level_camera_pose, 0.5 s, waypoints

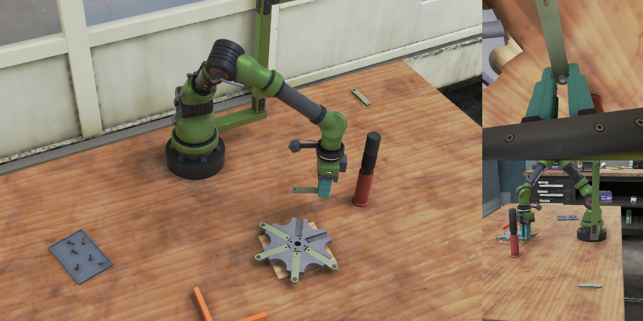R 246 1217 1216, 0 100 0, 6 0 100, 17. Camera 1290, 2 68 74, 100 -3 0
R562804554500600500506500600017

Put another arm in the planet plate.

R568807531500600500466500594000
